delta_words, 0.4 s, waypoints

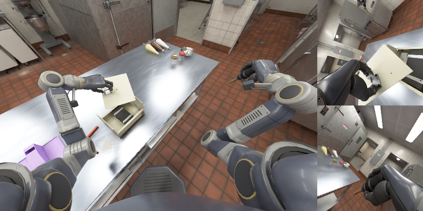R 387 304 393, 11 80 60, 14 -61 78, 27, tips 14 27 124, 24 69 125, 7 70 125, -10 43 56, -22 42 51. L -306 445 443, 1 88 47, -92 19 -35, 31, tips 15 -24 124, 23 -70 125, 6 -70 125, -10 -43 56, -22 -42 51. Base. Camera 674, 0 81 59, 100 0 0

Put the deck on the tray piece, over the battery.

R up 1 near 1 tipaway 0 close 15t504530489i498487497m499483493r499500500l500500500 L right 6 up 2 near 16 tipaway 2 cw 21 close 15t504463485i498516496m499521490r500500500l501500500 B500500500
